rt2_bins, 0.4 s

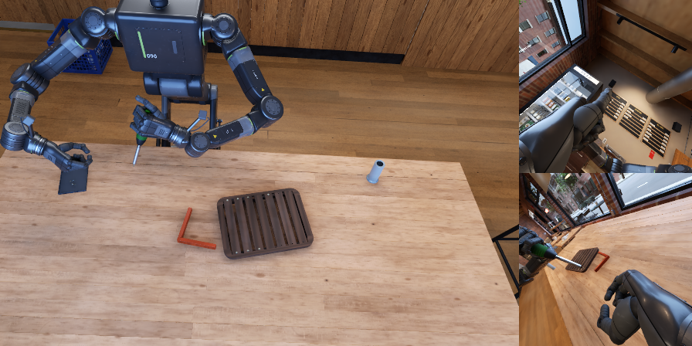R 447 -194 939, -54 74 -41, 84 48 -23, 0, tips 17 36 106, 18 59 107, 6 43 70, -10 40 62, -21 39 56. L 395 -19 1129, -66 -73 18, -68 48 -55, 0, tips 65 -95 79, 22 -35 69, 5 -32 66, -11 -27 60, -28 -39 73. Base. Camera 1212 330 1881, -61 3 -79, -2 100 6

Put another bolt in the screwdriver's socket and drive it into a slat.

0 116 112 116 60 142 73 245 128 128 128 128 128 128 128 128 130 128 128 129 128 128 129 167 181 116 132 143 173 255 128 128 128 128 128 128 128 128 128 128 128 128 128 128 128 128 128 128
